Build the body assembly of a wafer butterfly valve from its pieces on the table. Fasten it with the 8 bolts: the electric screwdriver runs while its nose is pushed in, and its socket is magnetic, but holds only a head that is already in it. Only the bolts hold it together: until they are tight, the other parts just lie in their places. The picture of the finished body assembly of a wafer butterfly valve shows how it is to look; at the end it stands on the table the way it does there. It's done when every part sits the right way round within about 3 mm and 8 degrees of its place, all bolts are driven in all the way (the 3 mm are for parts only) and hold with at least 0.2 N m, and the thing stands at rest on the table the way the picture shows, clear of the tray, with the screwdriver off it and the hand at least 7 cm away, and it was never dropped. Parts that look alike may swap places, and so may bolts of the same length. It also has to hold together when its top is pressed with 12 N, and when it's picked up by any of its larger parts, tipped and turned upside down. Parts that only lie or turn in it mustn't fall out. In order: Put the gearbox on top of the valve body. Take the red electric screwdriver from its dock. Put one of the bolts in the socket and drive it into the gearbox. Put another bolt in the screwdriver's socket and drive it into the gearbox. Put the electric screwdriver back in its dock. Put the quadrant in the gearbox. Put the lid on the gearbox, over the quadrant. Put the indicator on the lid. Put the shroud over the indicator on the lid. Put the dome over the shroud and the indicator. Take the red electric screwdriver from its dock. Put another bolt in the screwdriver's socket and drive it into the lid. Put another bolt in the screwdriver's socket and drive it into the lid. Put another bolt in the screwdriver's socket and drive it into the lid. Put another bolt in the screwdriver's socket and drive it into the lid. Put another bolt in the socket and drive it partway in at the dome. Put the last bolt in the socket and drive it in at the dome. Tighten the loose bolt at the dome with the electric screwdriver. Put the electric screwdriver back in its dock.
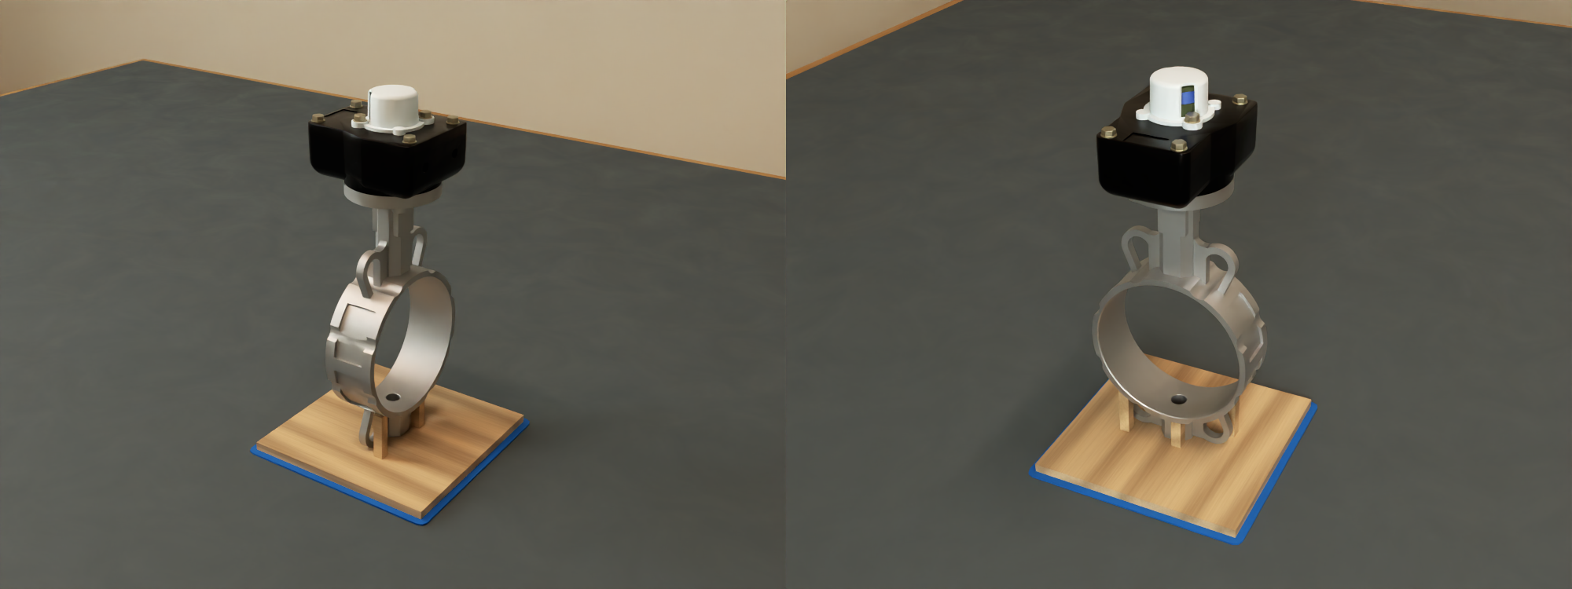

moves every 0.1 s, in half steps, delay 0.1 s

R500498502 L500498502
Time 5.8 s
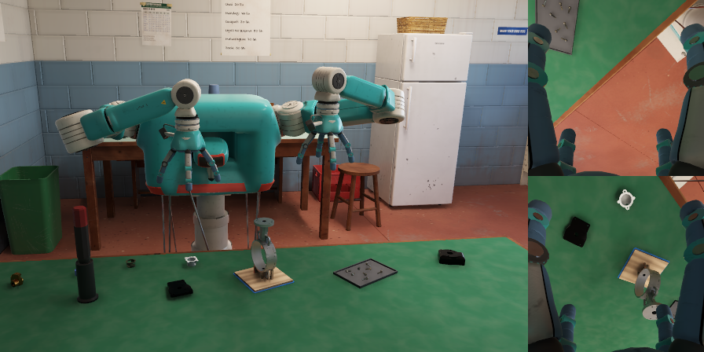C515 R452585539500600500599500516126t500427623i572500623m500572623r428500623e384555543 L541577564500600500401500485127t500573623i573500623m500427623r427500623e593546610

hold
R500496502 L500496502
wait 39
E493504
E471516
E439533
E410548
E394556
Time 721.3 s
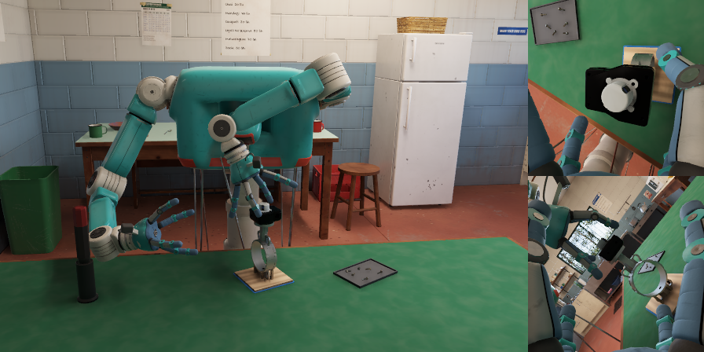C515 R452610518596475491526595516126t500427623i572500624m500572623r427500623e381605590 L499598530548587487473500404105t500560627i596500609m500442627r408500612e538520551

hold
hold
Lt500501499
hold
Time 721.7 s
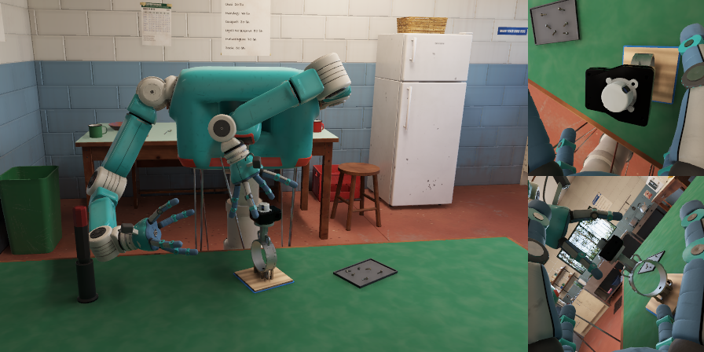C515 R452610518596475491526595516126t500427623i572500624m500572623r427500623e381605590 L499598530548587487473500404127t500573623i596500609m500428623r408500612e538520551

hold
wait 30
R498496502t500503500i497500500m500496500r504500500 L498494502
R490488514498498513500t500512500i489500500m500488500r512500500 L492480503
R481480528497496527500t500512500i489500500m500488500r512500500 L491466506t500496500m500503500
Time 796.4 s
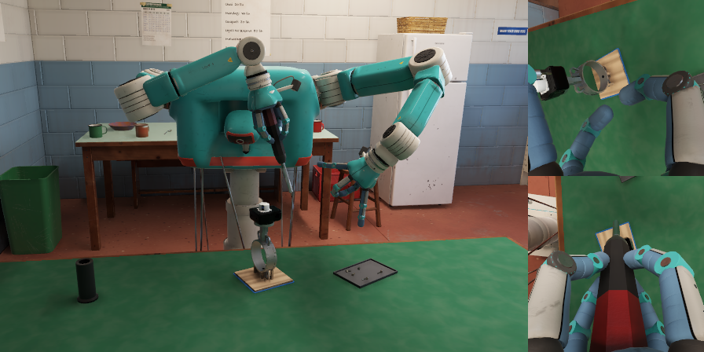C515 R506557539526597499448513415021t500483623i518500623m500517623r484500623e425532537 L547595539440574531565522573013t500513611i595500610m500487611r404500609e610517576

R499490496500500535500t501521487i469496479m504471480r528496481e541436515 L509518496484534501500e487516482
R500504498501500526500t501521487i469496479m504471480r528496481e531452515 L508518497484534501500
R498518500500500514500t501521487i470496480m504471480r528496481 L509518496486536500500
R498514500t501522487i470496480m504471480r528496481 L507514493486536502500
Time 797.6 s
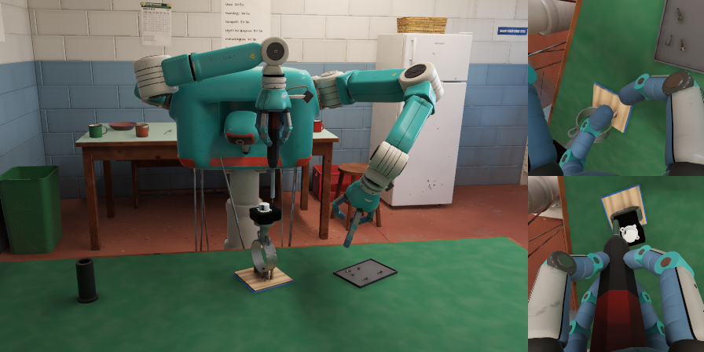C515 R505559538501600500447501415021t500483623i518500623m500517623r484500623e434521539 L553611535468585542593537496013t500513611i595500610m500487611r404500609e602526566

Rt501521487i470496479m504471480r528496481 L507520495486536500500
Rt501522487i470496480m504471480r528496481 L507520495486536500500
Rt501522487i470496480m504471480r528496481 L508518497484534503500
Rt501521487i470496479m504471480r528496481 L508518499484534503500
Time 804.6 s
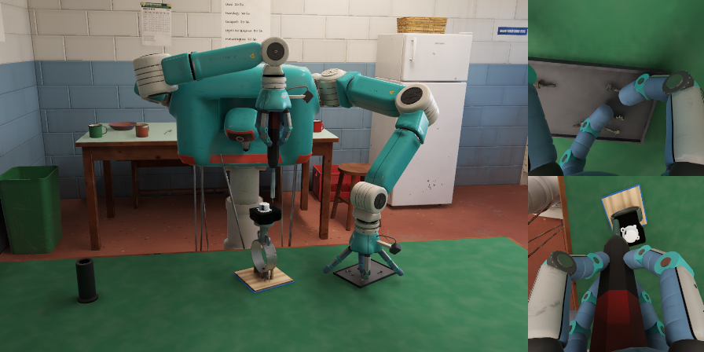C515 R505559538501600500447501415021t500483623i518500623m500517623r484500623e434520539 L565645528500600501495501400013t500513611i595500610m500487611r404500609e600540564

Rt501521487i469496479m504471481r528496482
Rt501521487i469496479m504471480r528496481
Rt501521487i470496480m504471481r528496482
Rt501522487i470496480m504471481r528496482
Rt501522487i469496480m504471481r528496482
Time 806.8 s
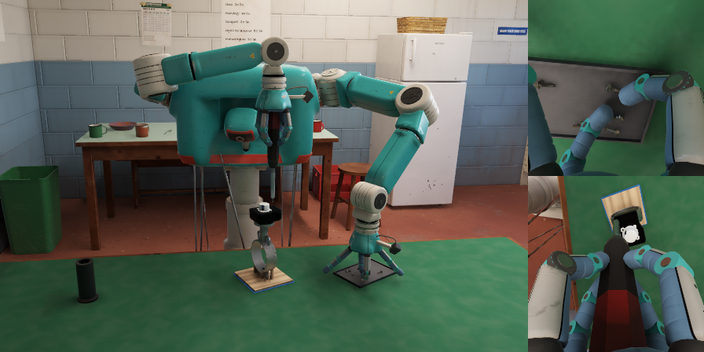C515 R505559538501600500447501415021t500483623i518500623m500517623r484500623e434520539 L565645528500600501495501400013t500513611i595500610m500487611r404500609e600540564

Rt501522486i469496479m504471481r528496482
Rt501522487i469496479m504471481r528496482
Rt501521487i469496479m504471481r528496482
Rt501521488i469496480m504471481r528496482
R500498502t501521487i469496479m504471481r528496482 L498498502500504500500
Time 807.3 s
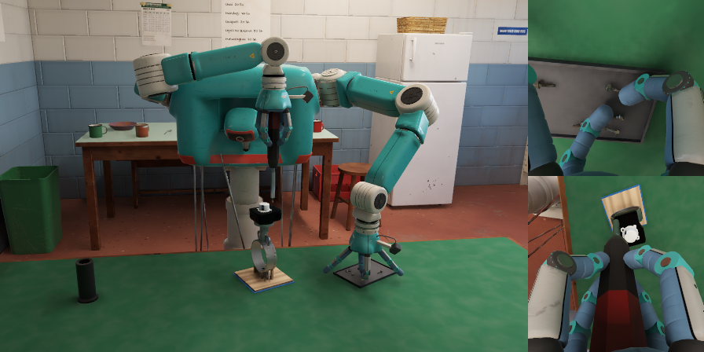C515 R505559538501600500447501415021t500483623i518500623m500517623r484500623e434520539 L565645528500600501495501400013t500513611i595500610m500487611r404500609e600540564

R500502500t501522487i469496479m504471481r528496482 L498502502498512500500
R500506500t501522487i469496479m504471481r528496482 L500506502498516500500
R498506500t501521487i469496479m504471481r528496482 L500508502498514500500
R498502502t501521487i469496479m504471481r528496482 L500508502498508500500
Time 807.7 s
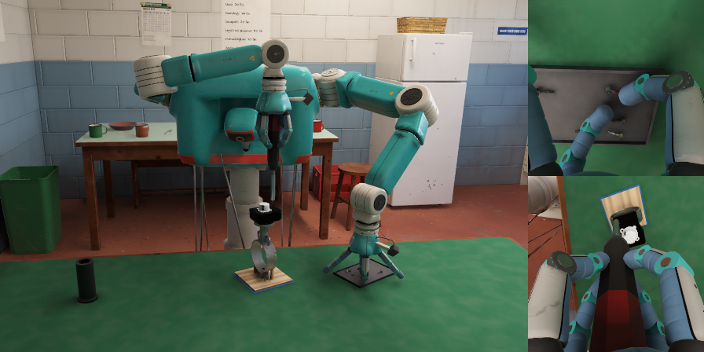C515 R505561538501600500447501415021t500483623i518500623m500517623r484500623e434521539 L565647528500600500487500401013t500513611i595500610m500487611r404500609e600541564

R498500502t501521487i469496479m504471481r528496482 L500508502
R500502502t501521487i469496479m504471481r528496482 L500508502
R500500502t501521487i469496479m504471481r528496482
Rt501521487i469496479m504471481r528496482 Lm500500501
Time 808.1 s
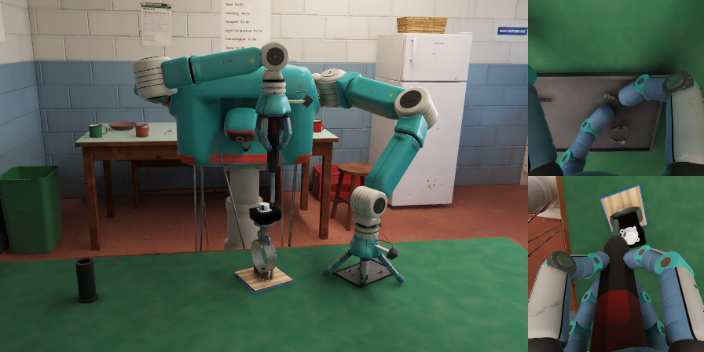C515 R505562538501600500447501415021t500483623i518500623m500517623r484500623e433522539 L565649528500600499485499401012t500513610i595500610m500487610r404500609e600542564

Rt501521487i469496479m504471481r528496482 L500500502t500500501
Rt501521487i469496479m504471481r528496482
Rt501521487i469496479m504471481r528496482
Rt501521487i469496479m504471481r528496482
Rt501521487i469496479m504471481r528496482 Lt500501502m500499502
Rt501521487i469496479m504471481r528496482
Rt501521487i469496479m504471481r528496482
Rt501521487i469496479m504471481r528496482
Rt501521487i469496479m504471481r528496482
Rt501521487i469496479m504471481r528496482
Rt501521487i469496479m504471481r528496482 Lt500502502
Rt501521487i469496479m504471481r528496482
Rt501521487i469496479m504471481r528496482
Rt501521487i469496479m504471481r528496482
Rt501521487i469496479m504471481r528496482 Lm500498502
Rt501521487i469496479m504471481r528496482 Lt500503502
Rt501521487i469496479m504471481r528496482
Rt501521487i469496479m504471481r528496482
Rt501521487i469496479m504471481r528496482
Rt501521487i469496479m504471481r528496482
Rt501521487i469496479m504471481r528496482
Rt501521487i469496479m504471481r528496482
Rt501521487i469496479m504471481r528496482 Lt500503502
Rt501521487i469496479m504471481r528496482
Rt501521487i469496479m504471481r528496482 Lm500497503
R502494500t501521487i469496479m504471481r528496482
Rt501521487i469496479m504471481r528496482
Rt501521487i469496479m504471481r528496482
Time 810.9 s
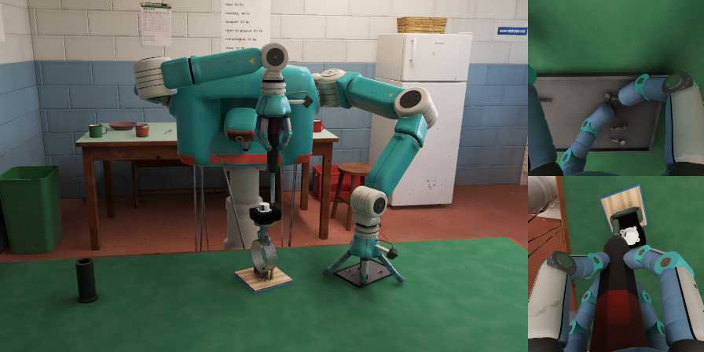C515 R505562538501600500447501415021t500483623i518500623m500517623r484500623e434522539 L565648528500600499485499401012t500513611i595500610m500488611r404500609e600542564

R500494500t501521487i469496479m504471481r528496482
Rt501521487i469496479m504471481r528496482
Rt501521487i469496479m504471481r528496482
Rt501521487i469496479m504471481r527496482
Rt501521487i469496479m504471481r527496482
Rt501521487i469496479m504471481r527496482 Lm500496503
Rt501521487i469496479m504471481r528496482
Rt501521487i469496479m504471481r528496482
Rt501521487i469496479m504471481r527496482
Rt501521487i469496479m504471481r527496482
Rt501521487i469496479m504471481r527496482 Lm500496502
Rt501521487i469496479m504471481r527496482
Rt501521487i469496479m504471481r527496482
Rt501521487i469496479m504471481r527496482 Lt500502502
Rt501521487i469496479m504471481r527496482
Rt501521487i469496479m504471481r527496482 Lt500501502
Rt501521487i469496479m504471481r527496482
Rt501521487i469496479m504471481r527496482
Rt501521487i469496479m504471481r527496482
Rt501521487i469496479m504471481r527496482
Rt501521487i469496479m504471481r527496482
Rt501521487i469496479m504471481r527496482
Rt501521487i469496479m504471481r527496482
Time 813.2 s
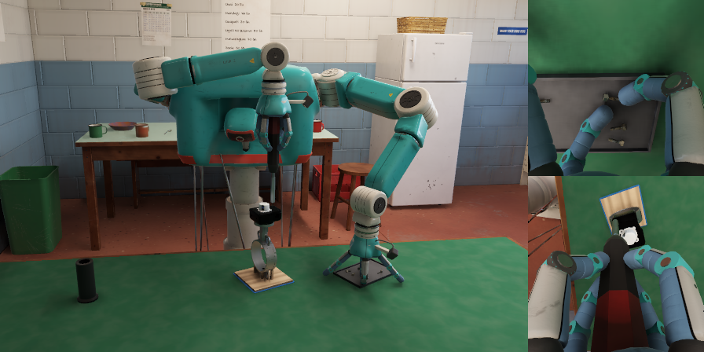C515 R505562537501600500447501415021t500483623i518500623m500517623r484500623e434522539 L564648528500600499485499401013t500513612i595500610m500487611r404500609e600542564

Rt501521487i469496479m504471481r527496482 Lm500498503
Rt501521487i469496479m504471481r527496482
Rt501521487i469496479m504471481r527496482
Rt501521487i469496479m504471481r527496482 Lt500502501
R500498502t501521487i469496479m504471481r527496482
R500502500t501521487i469496479m504471481r527496482 Lm500498502
R500506500t501521487i469496479m504471481r527496482
R500504500t501521487i469496478m504471480r527496482
R500504502t501521488i469496479m504471481r527496482 Lm500497502
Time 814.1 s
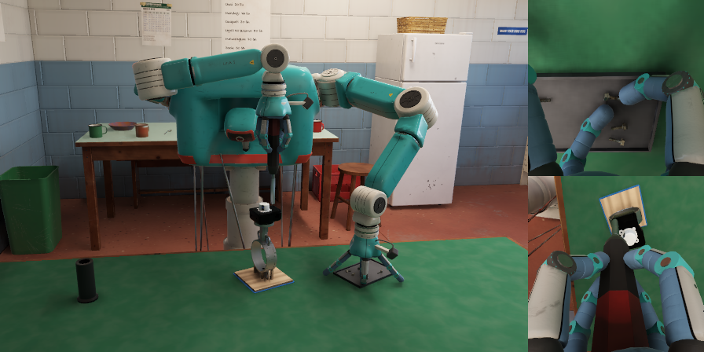C515 R505563537501600500447501415021t500483622i518500623m500517623r484500623e433523539 L565648528500600499485499401013t500513611i595500610m500487611r404500609e600542564

R503506504t501521488i469496479m504471481r527496482
R503508506t501520488i470496480m504471481r527496482
Rt501520488i470496480m504471481r527496482 Lt500501501
R501508504t501521488i470496480m504471481r527496482
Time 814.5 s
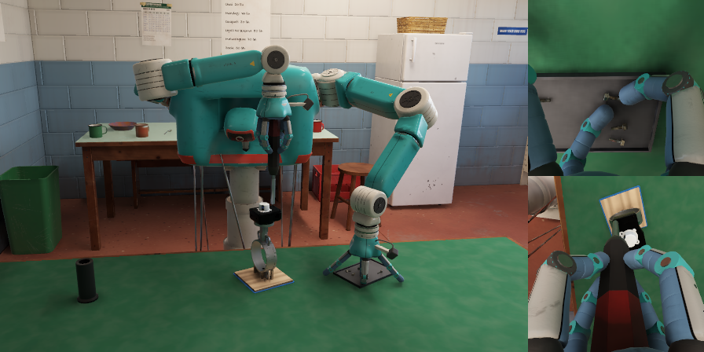C515 R505564538501600500447501415021t500483622i518500622m500517623r484500623e434523539 L565648528500600499485499401013t500513611i595500610m500487611r404500609e600542564

Rt501521488i470496480m504471481r527496483
R500508502t501521488i470496480m504471481r527496483
Rt501521488i470496480m504471481r527496483
Rt501521488i470496480m504471481r527496483
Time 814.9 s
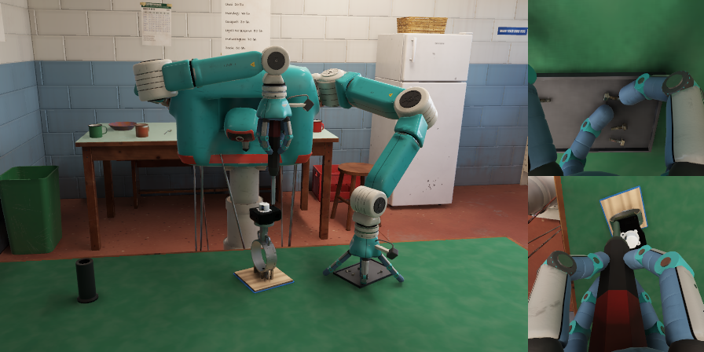C515 R505564538501600500447500415021t500483623i518500622m500517623r484500623e434523539 L565648528500600499485499401013t500513611i595500610m500487611r404500609e600542564

Rt501521488i470496480m504471481r527496483
Rt501521488i470496480m504471481r527496483 Lt500500501
Rt501521488i470496480m504471481r527496483e504530499
Rt501521488i470496480m504471481r527496483 Le498502498
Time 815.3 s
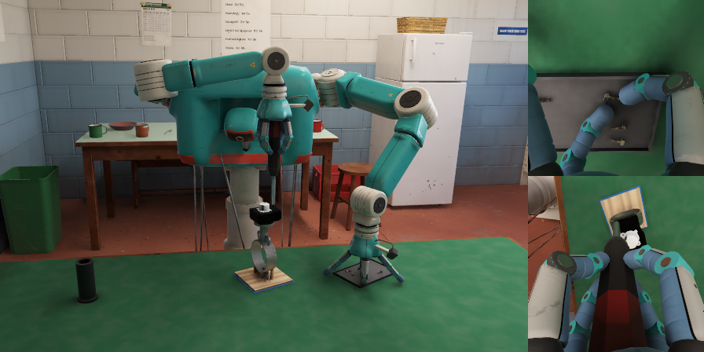C515 R505564538501600500447500415021t500483623i518500622m500517623r484500623e434525539 L564648528500600499485499401013t500513611i595500610m500487611r404500609e600542564

Rt501521488i470496480m504471481r527496483
R500504500t500521487m500470480r530500479
hold
hold
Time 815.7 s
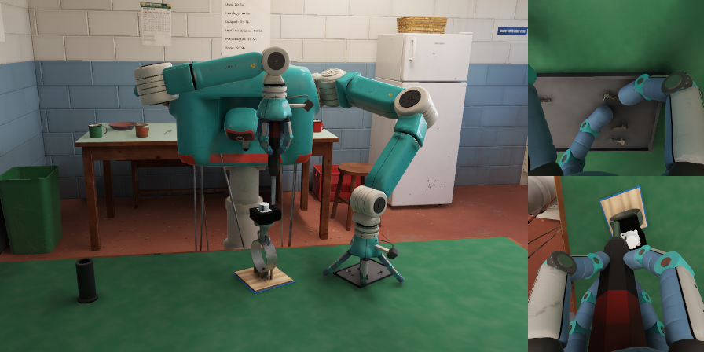C515 R505564538501600500447501415021t500483623i518500622m500517623r484500623e434525539 L565648528500600499485499401014t500513612i595500610m500486611r404500609e599542564

R500506500 Lt500501500
Lm500499502
hold
Lm500499502
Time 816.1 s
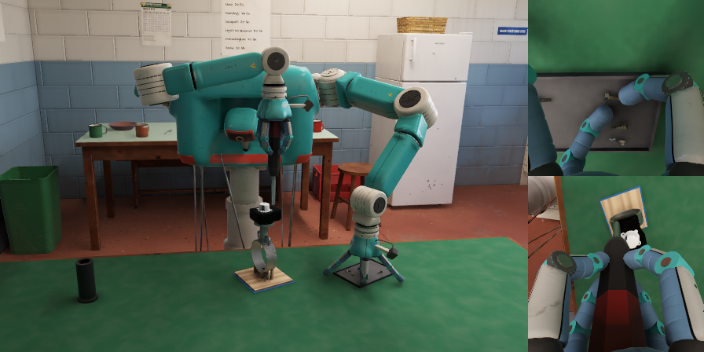C515 R505564538501600500447501415021t500483623i518500622m500517623r484500623e434525539 L565648528500600499485499401014t500513611i595500610m500486611r404500609e600542564

hold
Lt500499500
hold
R500506500
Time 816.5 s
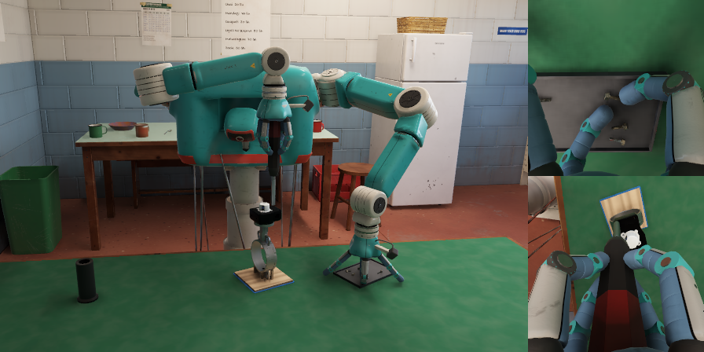C515 R505565538501600500447501415021t500483623i518500622m500517623r484500623e434525539 L565648528500600499485499401013t500513611i595500610m500487611r404500609e600542564

Lm500499502
hold
hold
hold
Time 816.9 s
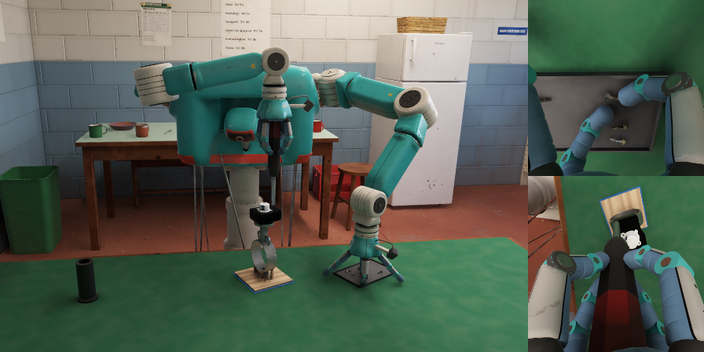C515 R505565538501600500447501415021t500483623i518500622m500517623r484500623e434526539 L565648528500600499485499401012t500512611i595500610m500487611r404500609e600542564

R500506500 Lt500501501
hold
hold
Lt500497500m500502501
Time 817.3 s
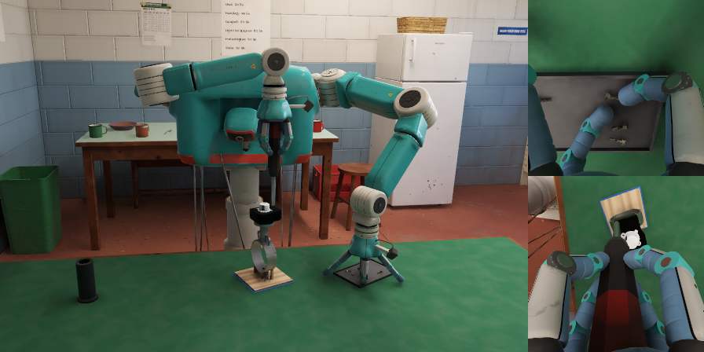C515 R505565538501600500447501415021t500483623i518500622m500517623r484500623e434526539 L565648528500600499485499401012t500513611i595500610m500487611r404500609e600542564

Lt500495500m500505500
hold
R500506500 Lt500496500m500505500
Lt500496501m500504501
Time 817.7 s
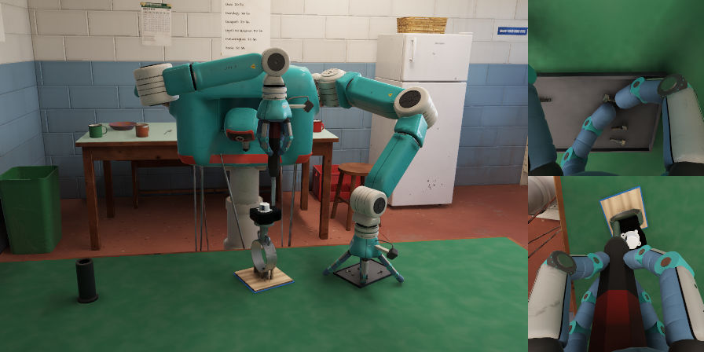C515 R506565538501600500447501415021t500483623i518500622m500517623r484500623e434526539 L565648528500600499485499401004t500508610i595500610m500491610r404500609e599542564

Lt500496501m500504501
Lt500501501m500500501
Lt500499498i500500499m500504497
R500506500 Lt500498497i499500501m500505496r502500502
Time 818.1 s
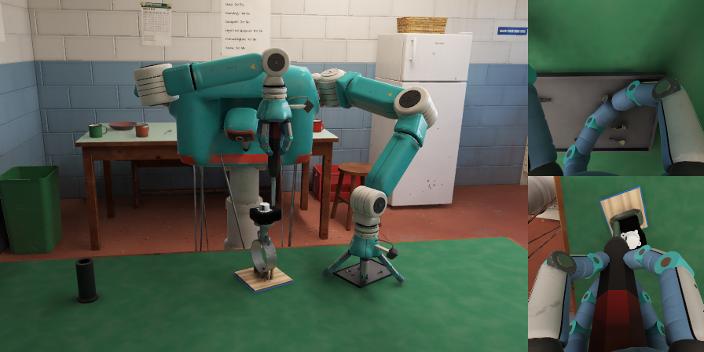C515 R505565538501600500447501415021t500483623i518500622m500517623r484500623e434526539 L564648528500600499485499401000t500505611i595500610m500494611r404500609e599542564

Lt500496498i498500502r503500503
hold
Li499500501m500505497r503500502
Lt500496498i498500502m500506497r503500502
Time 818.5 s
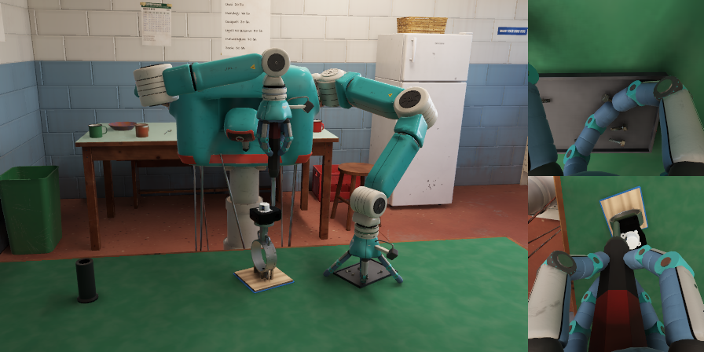C515 R506565538501600500447501415021t500483623i518500622m500517623r484500623e434526539 L564649528500600499485499401000t500505610i593500612m500494610r407500611e599542564

R500506502 Li497500502m500507496r503500502
Lr505500504
L503494504t500496497i498500501r506500504
L503486504i496500503m500507495
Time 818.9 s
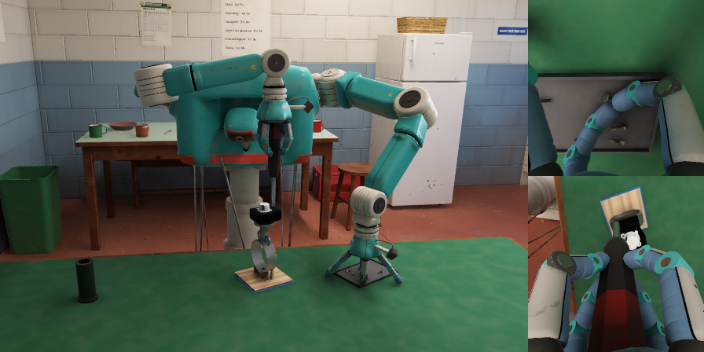C515 R506565538501600500447501415021t500483623i518500622m500517623r484500623e434526539 L564648528500600499485499401000t500505611i590500614m500494610r410500614e600542564

L500480500t500495496i495500504m500508494r503500502
L496478499t500494496i494500504m500509493r504500502
L498482498t500494495i497500502r504500502
Lt500493495i499500500m500511492r505500503
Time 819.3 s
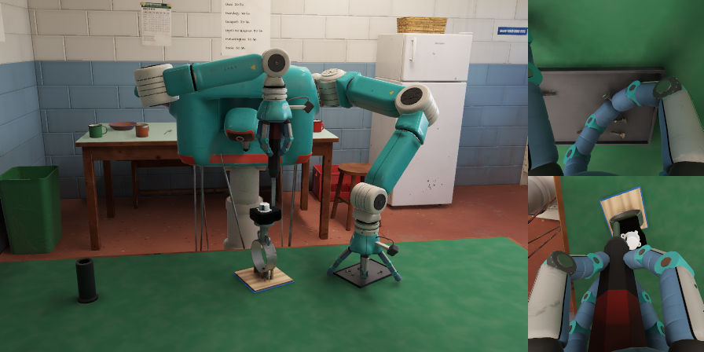C515 R506565538501600500447501415021t500483623i518500622m500517623r484500623e434526539 L564646528500600499485499401000t500505611i586500617m500494611r415500617e600540564

Lt500493494i498500501m500511491r504500502
Lt500492494i497500502m500512490r504500502
Li495500503r504500502
Lr504500502
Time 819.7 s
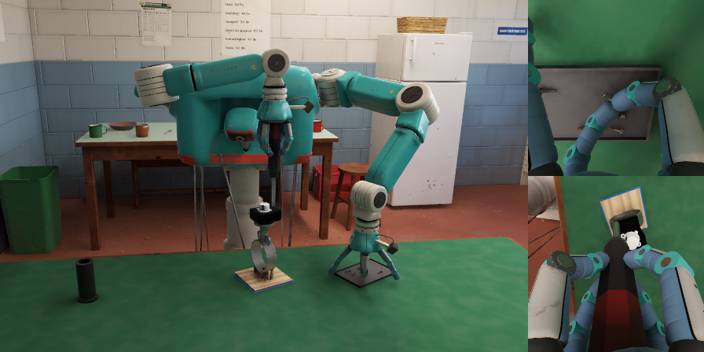C515 R506565538501600500447501415021t500483623i518500622m500517623r484500623e434526539 L564645528500600499485499401000t500505611i583500618m500494611r420500620e600539565

hold
Li498500501
hold
Li498500501
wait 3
Li499500500
hold
Li499500500
Li498500501
hold
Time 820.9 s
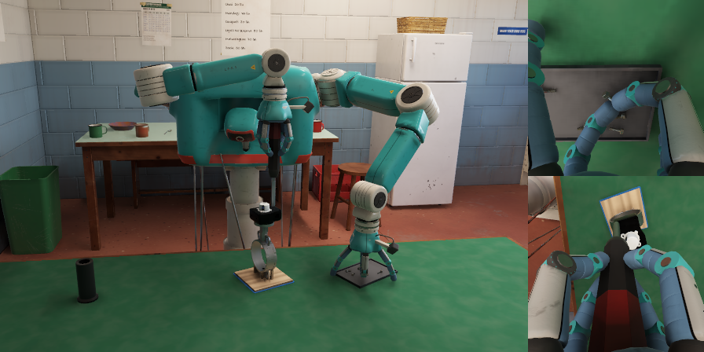C515 R506565538501600500447501415021t500483623i518500622m500517623r484500623e434526539 L564645528500600499485499401000t500505611i576500622m500494611r424500621e600539565

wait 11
Rr530500480
Lm500513489
hold
hold
hold
hold
hold
hold
hold
hold
hold
hold
L498498502
L498504500
L498508500
L500510502
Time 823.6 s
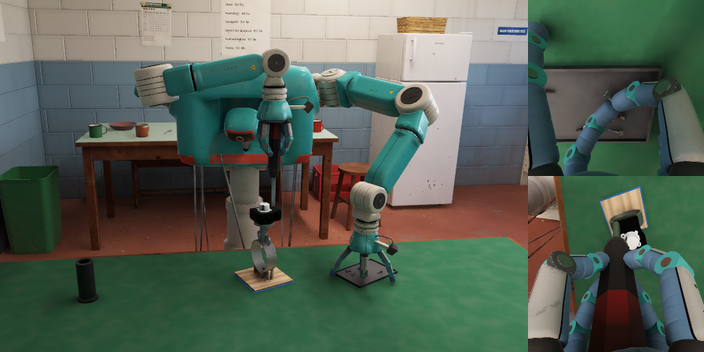C515 R506565538501600500447501415021t500483623i518500622m500517623r484500623e434526539 L564646528500600499485500401000t500505611i575500622m500494611r424500621e600540564

L500510502
L500508502
Li499500500r501500501
hold
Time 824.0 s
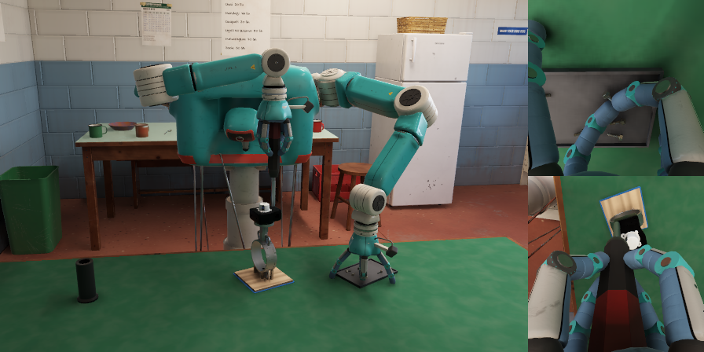C515 R506565538501600500447501415021t500483623i518500622m500517623r484500623e434526539 L564647528500600499485499401000t500505611i576500622m500494611r423500621e600541564

R500506500
hold
Lt500494496m500510492r501500500
Lt500498499i499500500m500504498
Lt500501500i499500500m500499500r499500500
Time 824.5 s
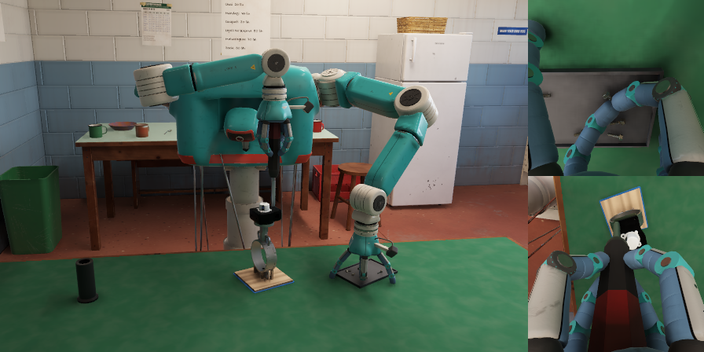C515 R506565538501600500447501415021t500483623i518500622m500517623r484500623e434526539 L564647528500600499485499401000t500505611i576500621m500494611r423500621e600541564

Lt500503500i500500501m500498500r500500501
Lt500504500i499500501m500496500r500500501
Lt500505500m500495500r501500500
Lt500503500r499500499
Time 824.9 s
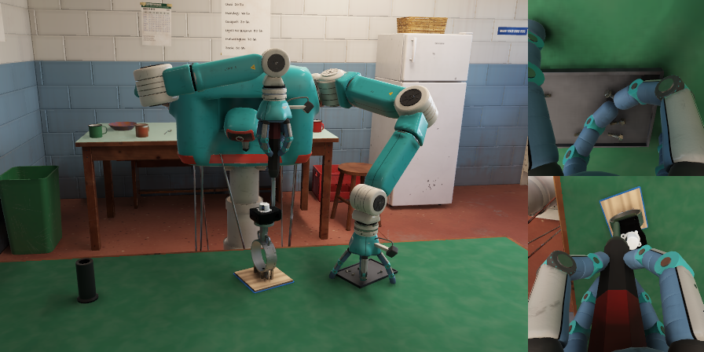C515 R506565538501600500447501415021t500483623i518500622m500517623r484500623e434526539 L564647528500600499485499401003t500508611i576500621m500492611r423500622e600541564

Lm500498500
Lr500500499
hold
Lr501500500
Lr501500501
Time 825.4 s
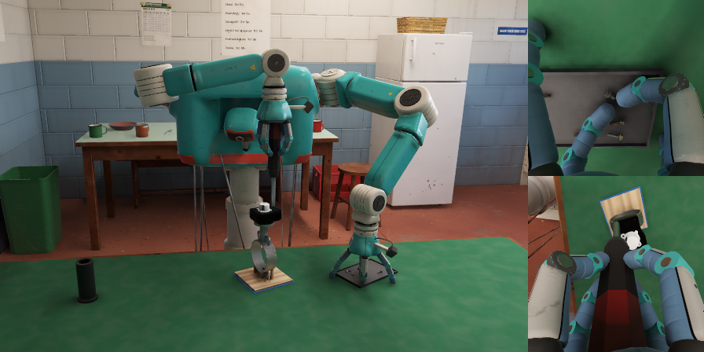C515 R506565538501600500447501415021t500483623i518500622m500517623r484500623e434526539 L564647528500600499485499401008t500510611i577500621m500489611r423500621e600541564

L502504502
hold
L502502502
L500494502r501500501
Rm501470480 L500484502
Rm501470480 L498480502
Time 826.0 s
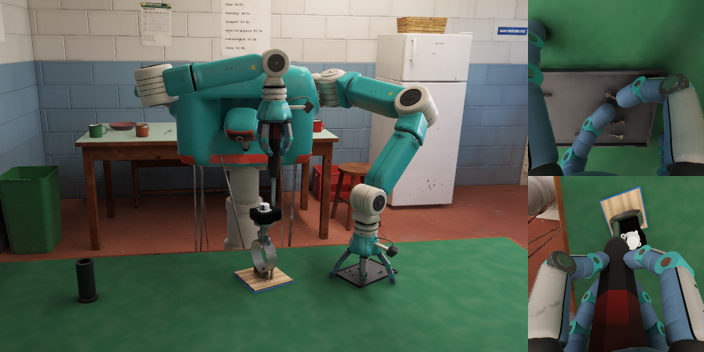C515 R506566538501600500447501415021t500483623i518500622m500517623r484500623e434526539 L564647528500600499485499401008t500510611i576500621m500489611r423500621e600541564

Rm501470480 L498478500t500501500i507500497r494500497
Rm501470480 Li513500493r489500494
Rm501470480 L500494500i514500492r486500491
Rm501470480 Li513500491r487500491
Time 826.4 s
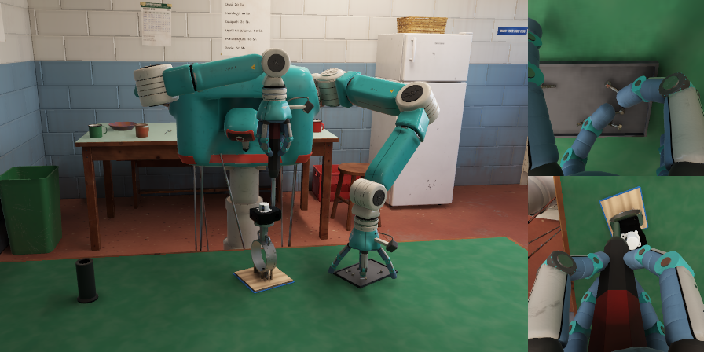C515 R506565538501600500447501415021t500483623i518500622m500517623r484500623e434526539 L564644528500600499485499401009t500511611i584500618m500489611r417500618e601539565

Rm501470480 Li509500493r490500492
Rm501470480 Li506500495
Rm501470480 Li504500497r496500497
Rm501470480
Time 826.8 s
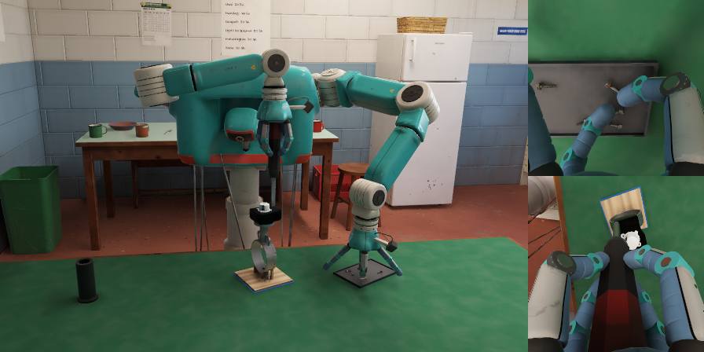C515 R506565538501600500447501415021t500483623i518500622m500517623r484500623e434526539 L564644528500600499485499401009t500511611i594500611m500489611r406500611e601539565

Rm501470480
Rm501470480
Rm501470480 Li501500499r499500499
Rm501470480 Li501500499
Rm501470480
Rm501470480
Rm501470480
Ri470499480m501470480r530499480
Ri470499480m501470480r530499480
Ri470499480m501470480r530499480
Ri470499480m501470480r530499480
Ri470499480m501470480r530499480
Ri470499480m501470480r530499480
Ri470499480m501470480r530499480
Ri470499480m501470480r530499480
Ri470499480m501470480r530499480
Ri470499480m501470480r530499480
Ri470499480m501470480r530499480
Ri470499480m501470480r530499480
Ri470499480m501470480r530499480
Ri470499480m501470480r530499480
Ri470499480m501470480r530499480
Ri470499480m501470480r530499480
Ri470499480m501470480r530499480
Ri470499480m501470480r530499480
Ri470499480m501470480r530499480
Ri470499480m501470480r530499480
Ri470499480m501470480r530499480
Ri470499480m501470480r530499480
Ri470499480m501470480r530499480
Ri470499480m501470480r530499480
Ri470499480m501470480r530499480
Ri470499480m501470480r530499480
Ri470499480m501470480r530499480
Ri470499480m501470480r530499480
Ri470499480m501470480r530499480
Ri470499480m501470480r530499480
Ri470499480m501470480r530499480
Ri470499480m501470480r530499480
Ri470499480m501470480r530499480
Ri470499480m501470480r530499480
Ri470499480m501470480r530499480
Ri470499480m501470480r530499480
Ri470499480m501470480r530499480
Ri470499480m501470480r530499480
Ri470499480m501470480r530499480
Ri470499480m501470480r530499480
Rt500521488i470499480m501470480r530499480
Ri470499480m501470480r530499480
Ri470499480m501470480r530499480
Ri470499480m501470480r530499480
Ri470499480m501470480r530499480
Ri470499480m501470480r530499480
Ri470499480m501470480r530499480
Ri470499480m501470480r530499480
Ri470499480m501470480r530499480
Ri470499480m501470480r530499480
Ri470499480m501470480r530499480
Ri470499480m501470480r530499480
Ri470499480m501470480r530499480
Ri470499480m501470480r530499480
Ri470499480m501470480r530499480
Ri470499480m501470480r530499480
Ri470499480m501470480r530499480
Ri470499480m501470480r530499480
Ri470499480m501470480r530499480
R498500500i470499480m501470480r530499480 L500492502
R498484502i470499480m501470480r530499480e500486502 L500482502500504498500
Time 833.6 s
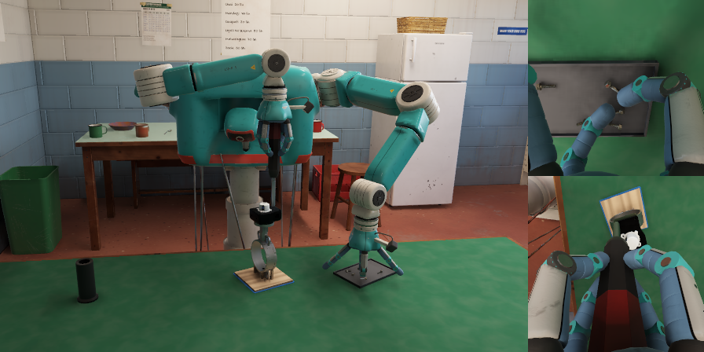C515 R506565538501600500447501415021t500483623i518500622m500517623r484500623e434526539 L564644528500600499485499401009t500511611i595500610m500489611r405500610e601539565

R500466502i470499480m501470480r530499480e499466504 L500480502e500486500
R498446502500498498500t500521487i470499479m501470479r530499479 L501502504502502500500
R495436505497496492500i470499479m501470479r530499479e482446503 L500518502
R487464508493490483500i470499479m501470479r530499479e459466497 L501522506
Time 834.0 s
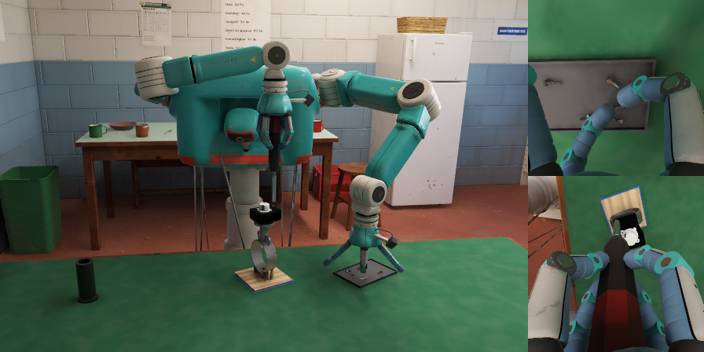C515 R505558538502600500448501415021t500483623i518500622m500517623r484500623e433518539 L564643529501600500483500401009t500511611i595500610m500489611r405500610e600539564

R483486509490482475500i470499480m501470480r530499480
R479502510491480471500i470499480m501470480r530499480
R482506511490480469500i470499480m501470480r530499480
R484510511489480470500i470499479m501470479r530499479e435548491
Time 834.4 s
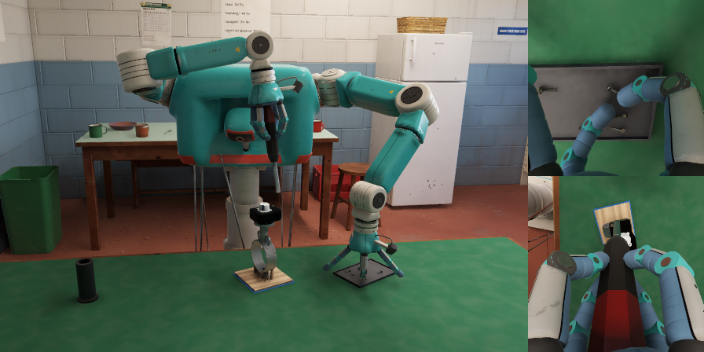C515 R503556539518598495457503410021t500483623i518500622m500517623r484500623e423518538 L564645529501600500483500401009t500511611i595500610m500489611r405500610e600539564

R484510511489480470500i470499479m501470479r530499479
R483512509489480472500i470499480m501470480r530499480
R483510509489480470500i470499480m501470480r530499480
R483512509489480470500i470499480m501470480r530499480
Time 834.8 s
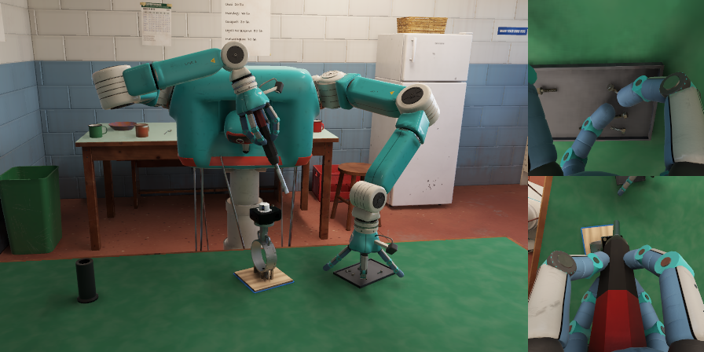C515 R500559541543590491474503404021t500483623i518500622m500517623r484500623e406531537 L564645529501600500483500401009t500511611i595500610m500489611r405500610e601540564

R483512509489480472500i470499479m501470479r530499479
R483512509489480472500i470499479m501470479r530499479
R483510509490480469500i470499480m501470480r530499480
R483508509490480469500i470499480m501470480r530499480
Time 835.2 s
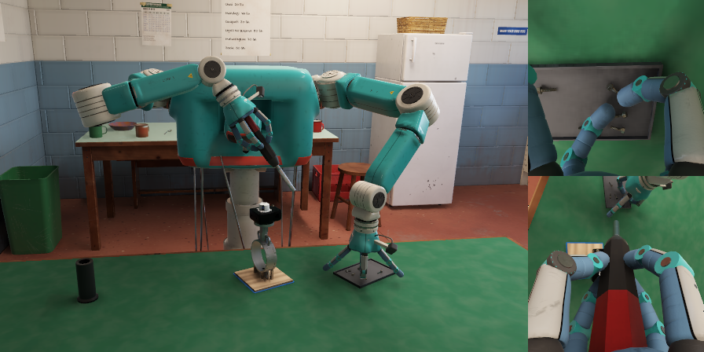C515 R497562543560579492487500401021t500483623i518500622m500517623r484500623e396540539 L564645529501600500483500401009t500511611i595500610m500489611r405500610e601540564

R483510509489480470500i470499480m501470480r530499480
R483510509489480470500i470499479m501470479r530499479
R483512509489480472500i470499479m501470479r530499479
R483510509489482473500i470499480m501470480r530499480
